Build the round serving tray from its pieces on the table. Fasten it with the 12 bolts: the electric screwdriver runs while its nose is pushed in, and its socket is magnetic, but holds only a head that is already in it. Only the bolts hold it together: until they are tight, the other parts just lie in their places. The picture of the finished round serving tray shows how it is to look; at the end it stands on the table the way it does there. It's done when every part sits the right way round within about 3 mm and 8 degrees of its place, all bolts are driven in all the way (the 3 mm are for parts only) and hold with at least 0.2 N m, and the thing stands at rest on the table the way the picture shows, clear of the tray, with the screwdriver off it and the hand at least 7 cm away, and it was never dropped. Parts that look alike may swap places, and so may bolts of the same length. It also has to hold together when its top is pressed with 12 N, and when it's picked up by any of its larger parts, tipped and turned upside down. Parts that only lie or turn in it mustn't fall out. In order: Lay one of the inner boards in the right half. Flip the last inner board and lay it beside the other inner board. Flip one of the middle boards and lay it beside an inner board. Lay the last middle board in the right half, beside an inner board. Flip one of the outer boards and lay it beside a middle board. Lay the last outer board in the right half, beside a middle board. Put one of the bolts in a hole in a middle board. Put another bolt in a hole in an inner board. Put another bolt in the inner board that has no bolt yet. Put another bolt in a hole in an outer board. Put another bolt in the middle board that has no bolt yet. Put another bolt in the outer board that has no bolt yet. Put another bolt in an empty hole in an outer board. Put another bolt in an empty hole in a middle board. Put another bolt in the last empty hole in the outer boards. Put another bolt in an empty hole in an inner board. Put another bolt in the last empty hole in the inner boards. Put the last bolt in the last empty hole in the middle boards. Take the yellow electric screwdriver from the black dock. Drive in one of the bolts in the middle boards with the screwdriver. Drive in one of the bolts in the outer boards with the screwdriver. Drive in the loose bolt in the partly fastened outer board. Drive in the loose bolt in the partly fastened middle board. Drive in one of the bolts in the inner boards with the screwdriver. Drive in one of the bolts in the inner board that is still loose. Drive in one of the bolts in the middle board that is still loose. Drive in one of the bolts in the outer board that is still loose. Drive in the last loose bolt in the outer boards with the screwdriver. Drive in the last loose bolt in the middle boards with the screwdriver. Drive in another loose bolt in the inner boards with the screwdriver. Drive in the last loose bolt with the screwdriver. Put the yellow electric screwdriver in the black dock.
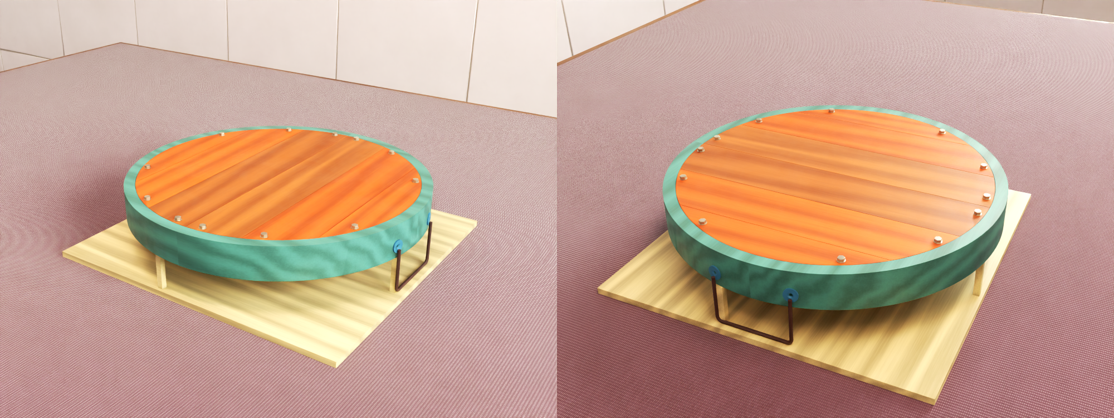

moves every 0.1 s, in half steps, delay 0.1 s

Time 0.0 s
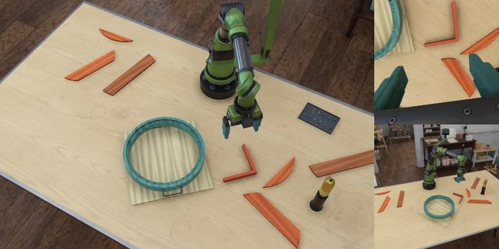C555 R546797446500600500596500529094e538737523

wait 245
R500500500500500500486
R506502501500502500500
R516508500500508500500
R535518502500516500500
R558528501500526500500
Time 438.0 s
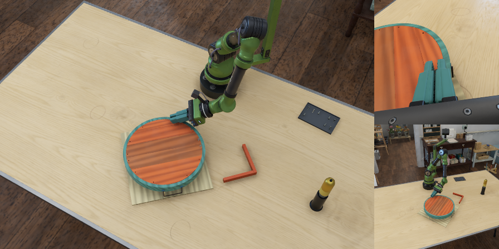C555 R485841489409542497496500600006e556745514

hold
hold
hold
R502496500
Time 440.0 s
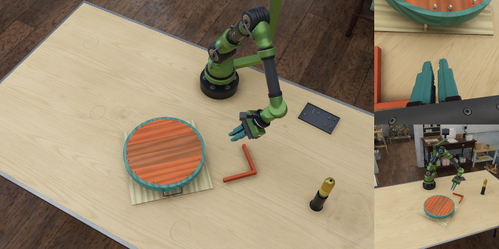C555 R549839467441580498462475589011e559742522

R610514530511484477500
R607514537511484477500
R602514542509484477500
R599516545510484479500
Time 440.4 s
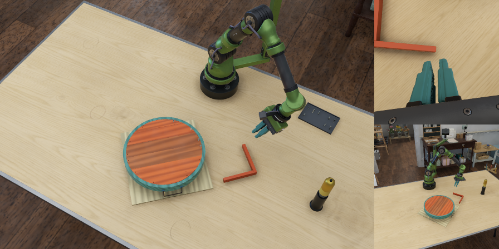C555 R570842474453588498450475583011e561742523

R599514545509482477500
R601514546507482478500
R600512549507484478500
R598514551508484480500
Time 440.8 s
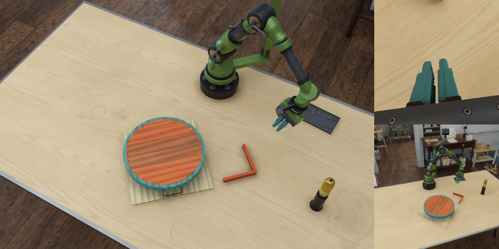C555 R591845484467594498436479574011e563742524

R597512553506484480500
R596512558504484481500
R592512559504484481500e524506515
R590510559504484481500
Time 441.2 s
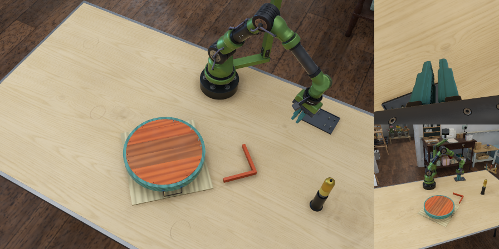C555 R614848497483598499424487564011e569744526

R589510563502484481500
R587508564502486481500
R584506561502486483500
R571506549501488487500
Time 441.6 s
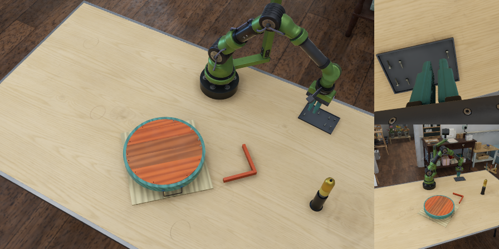C555 R632850511495600500416496555011e574747529

R549504534502492491500
R527502520501496494500
hold
hold
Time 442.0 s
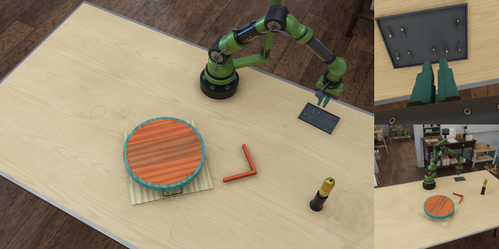C555 R639850516500600500414500551011e577748529

hold
hold
R500500500
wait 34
R500504498
R496514493
R491526486
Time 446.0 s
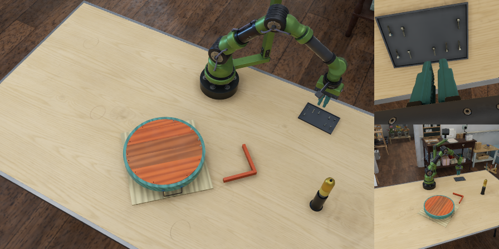C555 R639850516500600500414500551011e577748529

R487538478
R489542478500502500500
R492536485
R496526493
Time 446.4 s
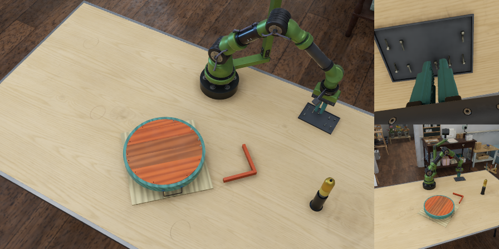C555 R637859511500600500415500552011e580751526

R500516498
R500510500
R502508500
hold
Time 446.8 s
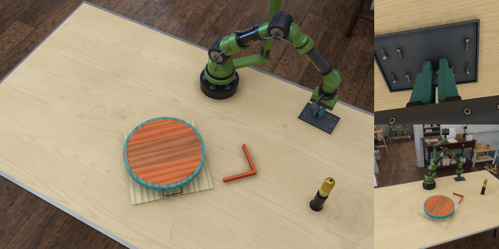C555 R637862511500600500415500552011e581752525

R500502500
R500502500500500500489
hold
hold
